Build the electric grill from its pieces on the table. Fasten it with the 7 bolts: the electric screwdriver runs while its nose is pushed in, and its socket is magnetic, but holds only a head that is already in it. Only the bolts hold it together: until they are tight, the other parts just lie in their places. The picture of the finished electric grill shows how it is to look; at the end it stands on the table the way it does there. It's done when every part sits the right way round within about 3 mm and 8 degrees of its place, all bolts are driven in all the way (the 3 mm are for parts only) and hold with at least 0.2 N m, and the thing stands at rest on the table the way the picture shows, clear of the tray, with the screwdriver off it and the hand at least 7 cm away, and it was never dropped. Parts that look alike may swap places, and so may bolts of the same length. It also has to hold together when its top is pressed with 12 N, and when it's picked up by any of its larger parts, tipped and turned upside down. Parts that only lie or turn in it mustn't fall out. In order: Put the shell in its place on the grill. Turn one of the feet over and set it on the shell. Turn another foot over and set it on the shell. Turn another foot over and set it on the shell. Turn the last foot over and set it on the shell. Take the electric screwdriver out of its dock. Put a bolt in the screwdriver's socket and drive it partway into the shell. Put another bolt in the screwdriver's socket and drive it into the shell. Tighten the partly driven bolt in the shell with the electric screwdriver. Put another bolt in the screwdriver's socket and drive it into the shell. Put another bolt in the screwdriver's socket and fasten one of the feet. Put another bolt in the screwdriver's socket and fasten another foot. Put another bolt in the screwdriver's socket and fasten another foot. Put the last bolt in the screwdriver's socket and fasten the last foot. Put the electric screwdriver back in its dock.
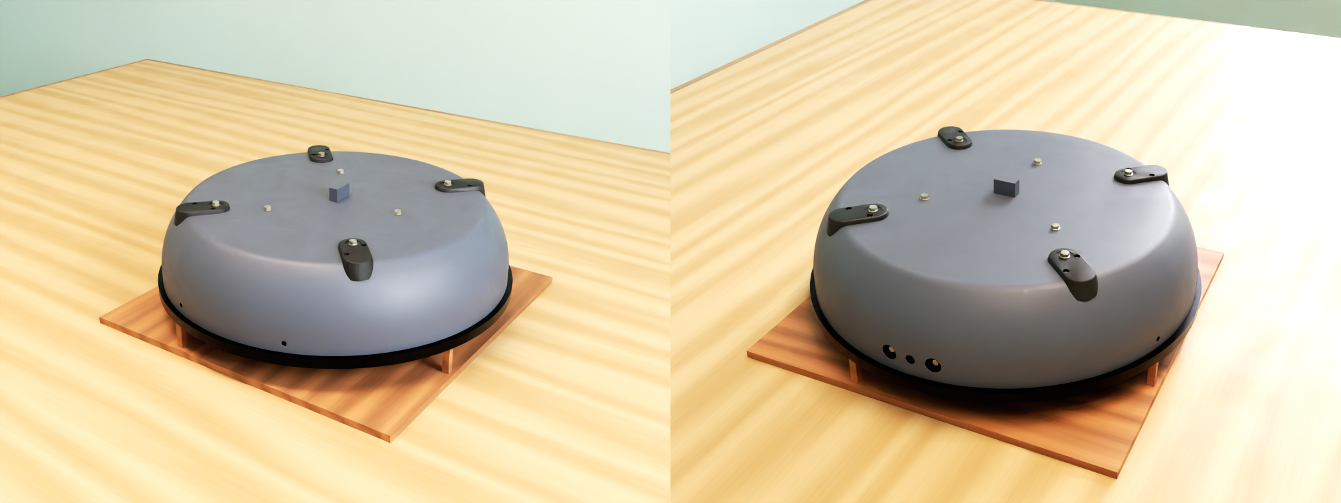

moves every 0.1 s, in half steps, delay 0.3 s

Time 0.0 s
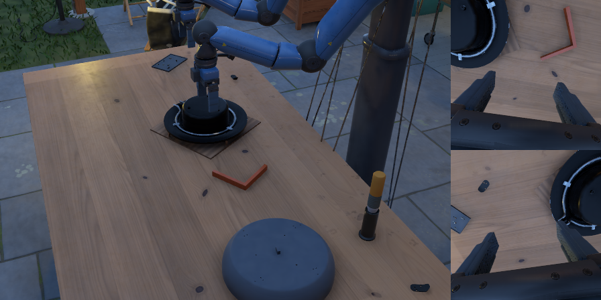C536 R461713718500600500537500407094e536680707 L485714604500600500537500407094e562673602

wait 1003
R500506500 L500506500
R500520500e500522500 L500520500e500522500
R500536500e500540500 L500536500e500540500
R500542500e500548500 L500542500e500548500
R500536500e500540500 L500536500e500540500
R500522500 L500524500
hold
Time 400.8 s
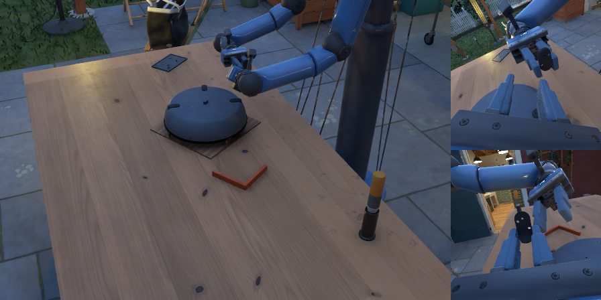C536 R517720673536501407407499464022e565688751 L509719665480529594589545505039e591686643

L527484506530486477500
L515492503518494488500
L504498501506498494500
L500500500501500498500
L500500500500500500503
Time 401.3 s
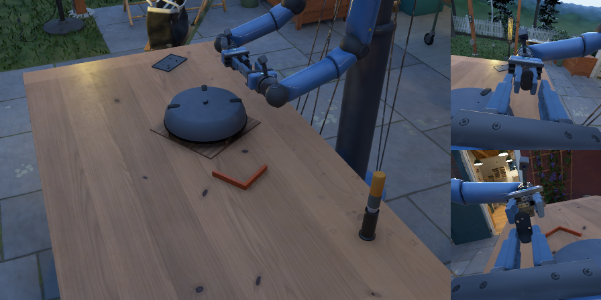C536 R517720673536500407407500464022e565688751 L520713666463501593593502537043e606688650

hold
L500498500
hold
L500500500500500500494
hold
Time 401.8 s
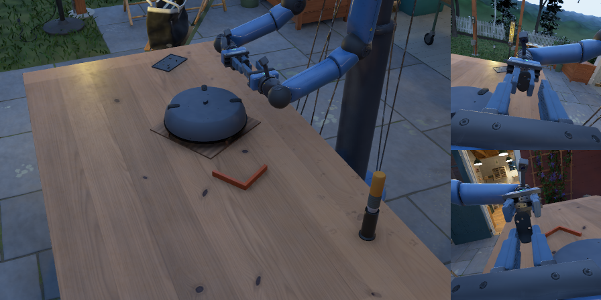C536 R517720673536500407407500464022e565688751 L520713666463500593593500537043e607688651

hold
L500500500500500500505
hold
hold
hold
hold
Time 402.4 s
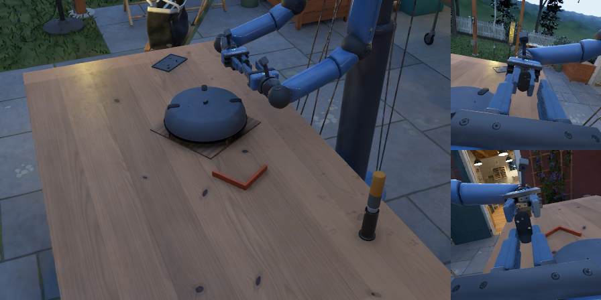C536 R517720673536500407407500464022e565688751 L520713666463500593593500537041e607688650

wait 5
L496498509
L489496524
L487496530
L490498525
L493498517
L495500514
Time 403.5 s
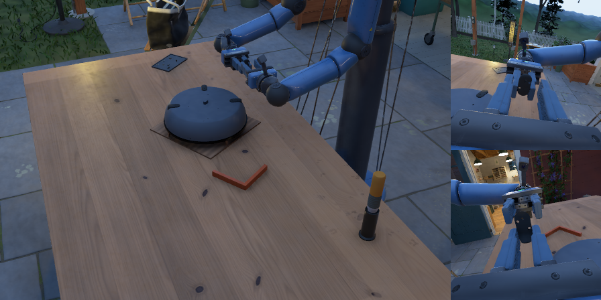C536 R517720673536500407407500464022e565688751 L518712670463500593593500537041e607688651

L498500511
R500500500
hold
L501500498498502499471
hold
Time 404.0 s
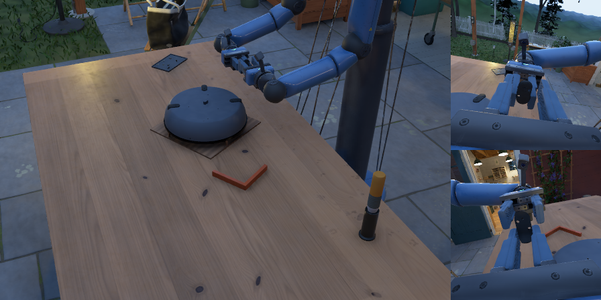C536 R517720673536500407407500464022e565688751 L517712674463500593593500537041e607688651

hold
hold
hold
hold
hold
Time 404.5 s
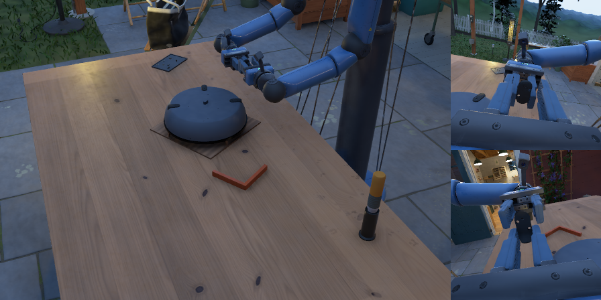C536 R517720673536500407407500464022e565688751 L517712674464501593593500536025e607688651

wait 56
R500500500500500500518
hold
hold
hold
hold
hold
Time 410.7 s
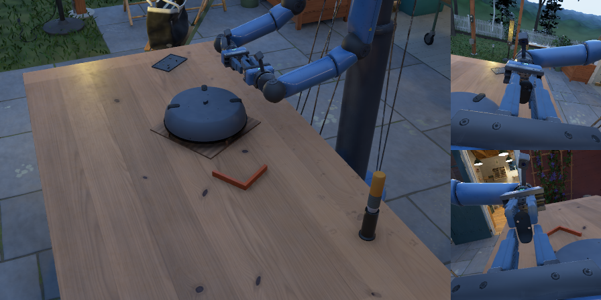C536 R517720673536500407407500464040e565688751 L517712674464501593593500536022e607688651

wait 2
R499500502
R497500512
R492500523
R487500534 L502502487
R485500540 L502506472494502498500
R487500534 L487518462475506490500
R490500525 L468534454459512482500
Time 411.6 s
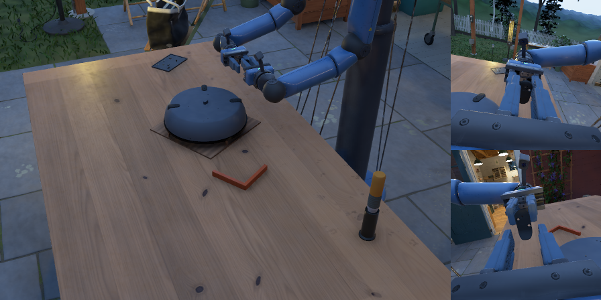C536 R515720677536500407407500464040e564688751 L517712673464501593593500536022e606688651

R495500511 L458544452447516479500
L451548450440516479500
R500500500 L449548451437514479500
L448548448436514481500
L448544445432514486500
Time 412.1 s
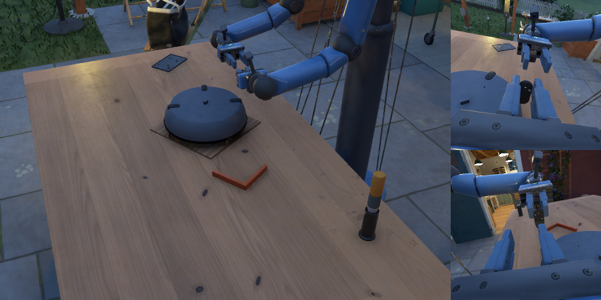C536 R513720684536500407407500464040e563688752 L510721661475536590596498527022e592686644

L446542444433514489500
L444542443433512491500
L443540442432512493500
L444538443435512497500
L448534448441512499500
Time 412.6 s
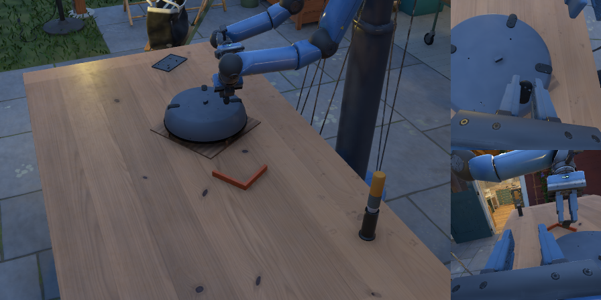C536 R513720684536500407407500464040e563688752 L495733646495585553599496516022e571678641

L462524460454510500500
L477514473470506502500
L490508486484504502500
hold
hold
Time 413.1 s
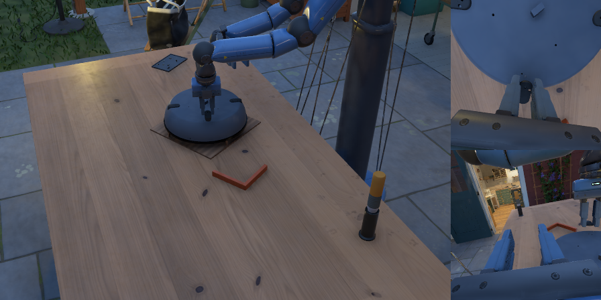C536 R512721684536500407407500464040e563688752 L481742633501600504600499506022e559671644

hold
hold
hold
hold
hold
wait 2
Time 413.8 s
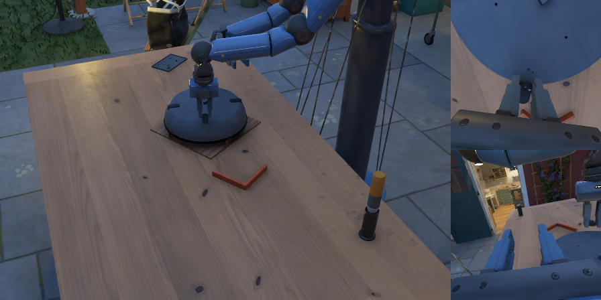C536 R513721684536500407407500464040e563688752 L481743632500600500600500505022e558671644

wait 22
L501500503
L501502513500498500500
L500506522
L499510523
L499510519
L499512512
L501512503
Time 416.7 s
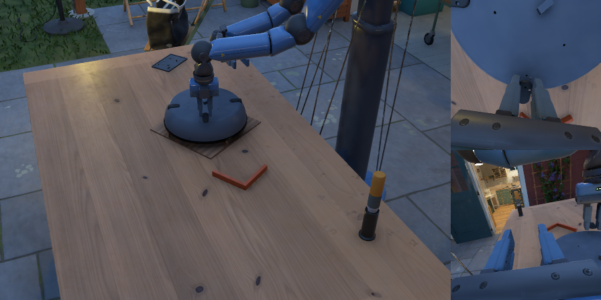C536 R513721684536500407407500464040e563688752 L481744636501600500600499506022e558671646

L501510498
L499508497
L500506500
L502504501
hold
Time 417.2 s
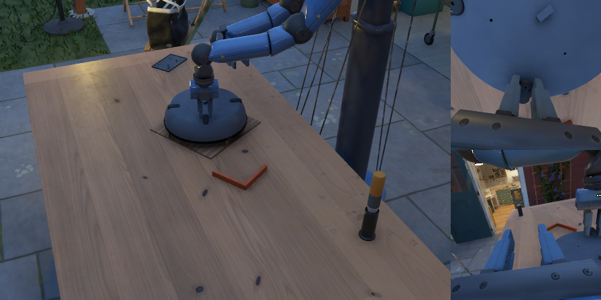C536 R513721684536500407407500464040e563688752 L481747637500600500600500506022e558671646

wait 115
L500500500500500500515
L500500500500500500507
hold
hold
hold
hold
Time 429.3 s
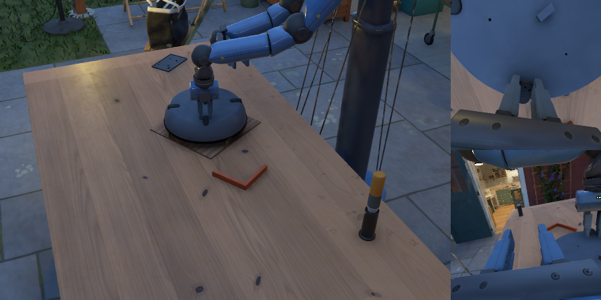C536 R513721684536500407407500464040e563688752 L481748637500600500600500506022e558671646

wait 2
L500498500500500500504
L500488500
L500472500500500500508
L502466501
L500466500
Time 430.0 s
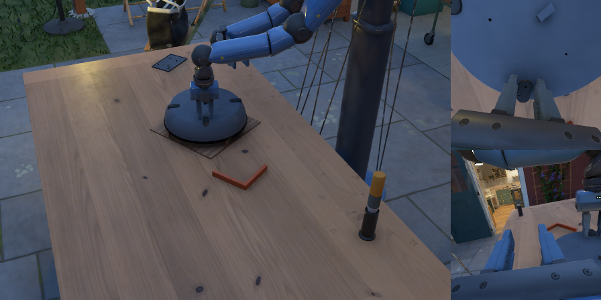C536 R513721684536500407407500464040e563688752 L481747637500600500600500506029e558671646

L501476498
hold
hold
hold
hold
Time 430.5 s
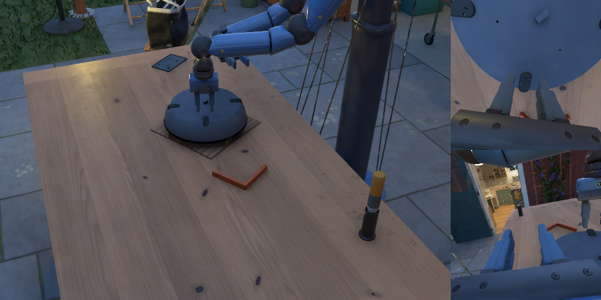C536 R513720684536500407407500464040e563688752 L481740637500600500600500506037e559672646

hold
R500494500 L500492500
R500480500e498480499 L500478500e502482501
R500464500e498460499 L502464501e502462501
R502456501e497452501 L502458501e502452501
R502460501e498458499 L502462501e502458501
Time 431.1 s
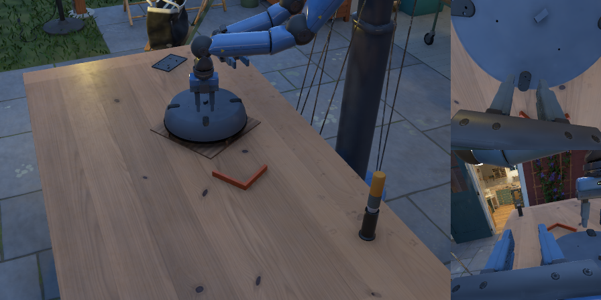C536 R512720684536500407407500464040e563688752 L481739637500600500600500506037e559672646

R502472501e498470499 L500472500e500470500
R500488500
hold
L500498500
hold
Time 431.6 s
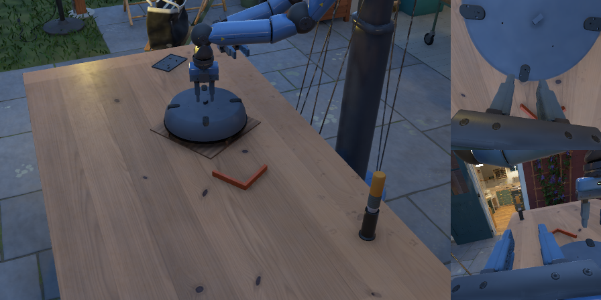C536 R513710684536500407407500464040e563677752 L481730637500600500600500506037e559661647

hold
hold
hold
hold
hold
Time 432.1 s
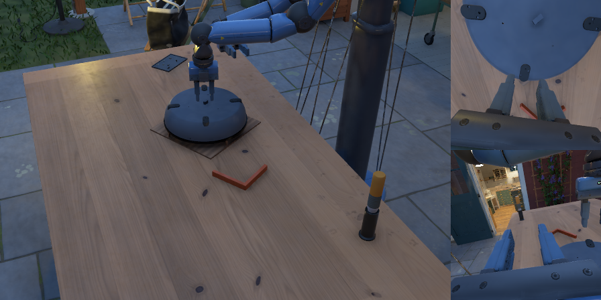C536 R513710684536500407407500464040e563677752 L481729637500600500600500506037e559661647

hold
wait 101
R498500506504496508500 L506498494
R494500520513490521500 L517496482
R490502537521486533500 L534496467499500502504
R488506547529480543500 L550494451500502500500
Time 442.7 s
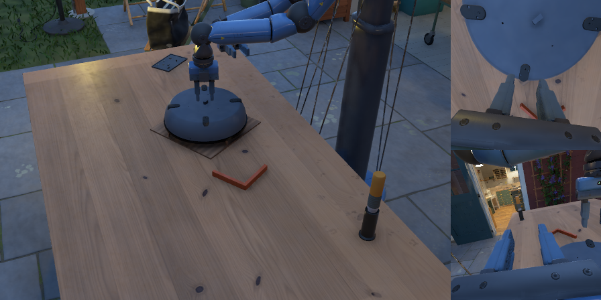C536 R513710684537501407407499463040e563677752 L481729637500600500600500506037e560662646

R483506554534476550500 L561492438500502500500
R480506559537476552500 L566490431500502500500
R476506561539476553500 L569492430
R473506561539478553500 L567492429500502500500
R471506565541480554500 L566492431498504499500
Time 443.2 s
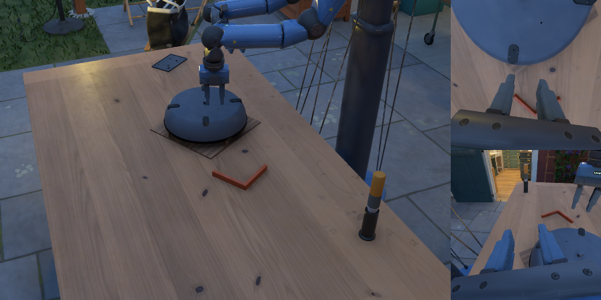C536 R509711696544539419420477445040e561677752 L493727624500600500600500505041e572669643

R470504569544482553500 L567490432
R471502572546484550500 L569488430500502500500
R471498572549482545500 L570488429500502500505
R471496572551482539500 L570488429498502499504
R469496571551486535500 L570488432499502497500
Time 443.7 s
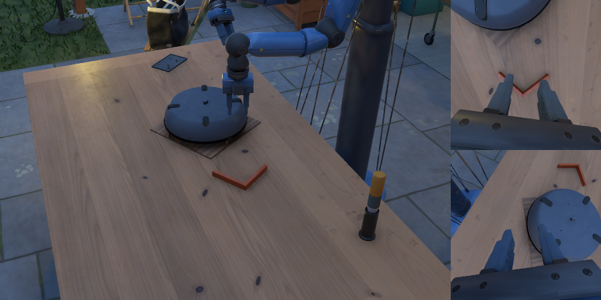C536 R502712712528580447444469423040e563677752 L510725607500600500600500503041e583672640

R474496560544492527500 L569488433498502499504
R481496543530496520500 L571488434498502499500
R489496524518498512500 L571490434500502500500
R496498509 L569488433500504500500
L570488432498504499503
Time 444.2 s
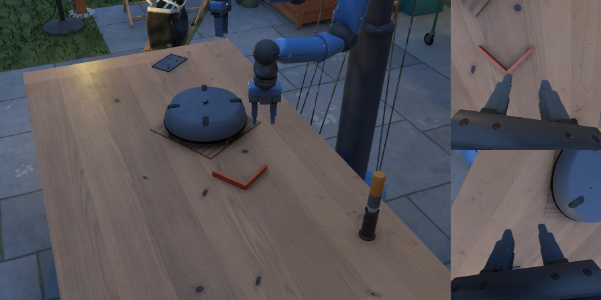C536 R493711732498600493463493407040e568678753 L532722586500600500600500500045e593674636

L570488432
L569488433
L567488432499502497500
L569488430
L570490432500502500500
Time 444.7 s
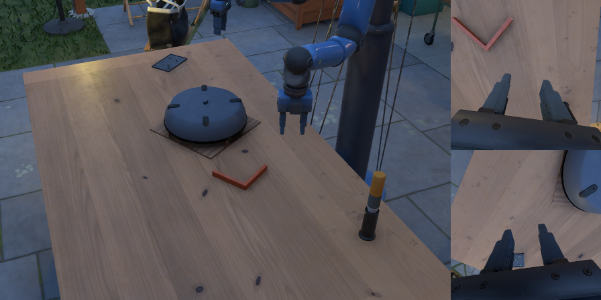C536 R492711734495600499464497407040e569678753 L551718567499600500600501498048e597674631

L571490434500502500504
L571488434498502499500
L570488432498504499505
L568490428
L565490428
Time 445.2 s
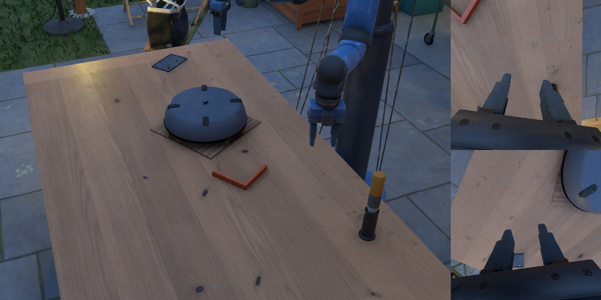C536 R492711734495600499464497407040e569678753 L571716548500600501600500496048e599671620

L567490432500502500500
L567490437
L561490442498502499500
L547490455498502499503
L533494469
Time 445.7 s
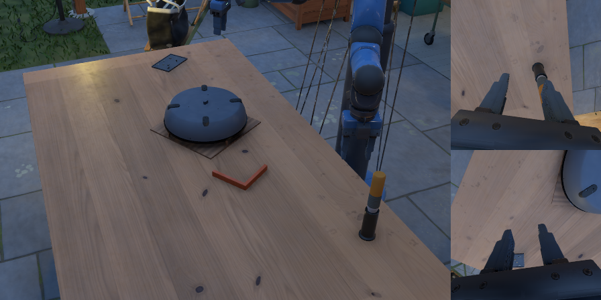C536 R492711734495600499464497407040e569678753 L590713529499600501600501493053e604663605

L518496481
hold
hold
hold
L500500500
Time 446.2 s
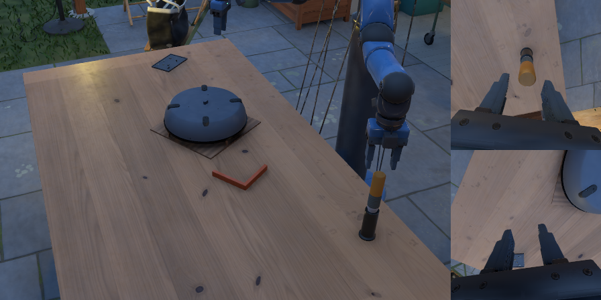C536 R492711734495600499464497407040e569678753 L599711519499600501600501492056e607659598

hold
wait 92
L502502501
L502514501
L503530499
L503544499
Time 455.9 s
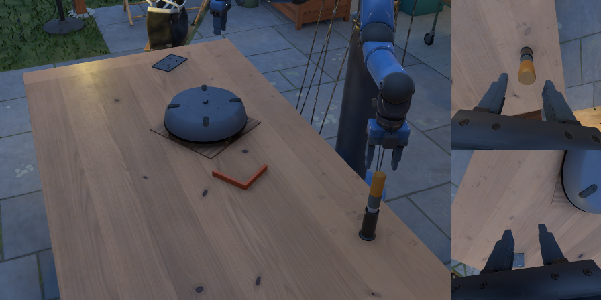C536 R492711734495600499464497407040e569678753 L599712519500600500600500492056e606659598

L501554498
L501560498
L501560498
L500558500
L499552502
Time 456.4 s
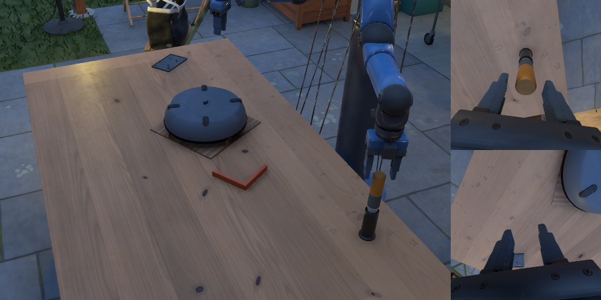C536 R492711734495600499464497407040e569678753 L600723519500600501600500492056e607659597

L500538500
L501522498
L500516500
L500512500
L500506500
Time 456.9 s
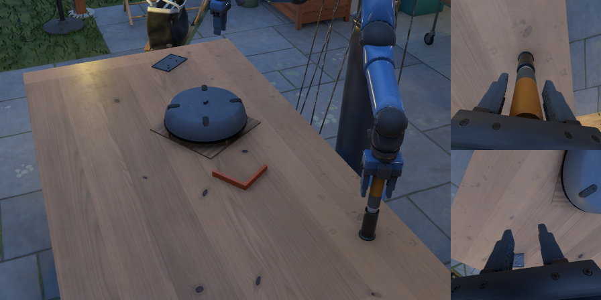C536 R492711734495600499464497407040e569678753 L600737519500600501600500492056e606656594

hold
L502500501500500500466
hold
L500500500
hold
hold
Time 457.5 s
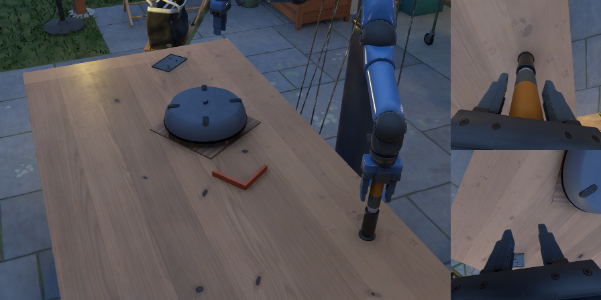C536 R492711734495600499464497407040e569678753 L600739519500600500600500492056e606656594

hold
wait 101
L500498500
L500488500
L500472500
L500456500
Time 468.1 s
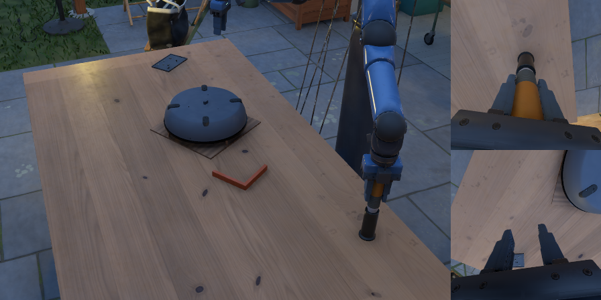C536 R492711734495600499464497407040e569678753 L600739519500600500600500492034e606656594

L502444501
L502430501
L501422503
L501422503
L500428500
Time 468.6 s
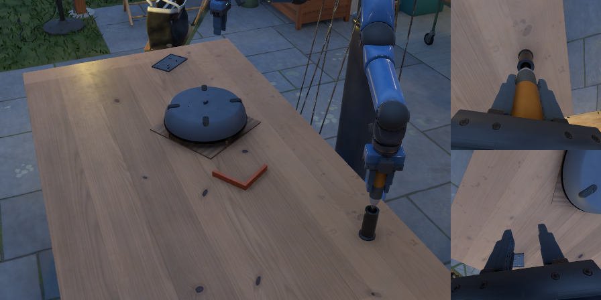C536 R492711734495600499464497407040e569678753 L600726519500600500600500492034e607659597

L501446498
L501466498
L501482498
hold
hold
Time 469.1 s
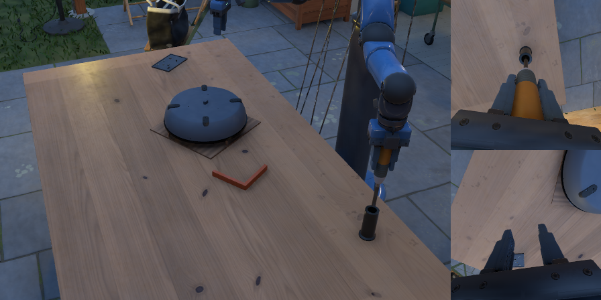C536 R492711734495600499464497407040e569678753 L600710519500600500600500492034e607659598

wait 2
B500498501
B501491505
R501500503 B504477513
B506463522
B508452528
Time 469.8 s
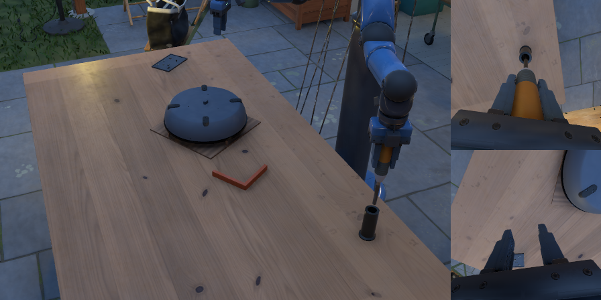C536 R492711734495600499464497407040e568678754 L601710519500600501600500493034e607658599

B509446531
B510445533
B509449531
B508457526
B506469519
